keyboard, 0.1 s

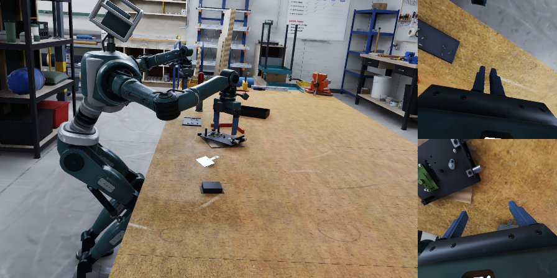R 91 411 1466, -1 100 0, 68 0 -73, 92. L -114 369 2095, 0 100 -1, -30 1 96, 12. Base. Camera 511, 2 30 95, 100 -6 0

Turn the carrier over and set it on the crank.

B 0 0 -2.2
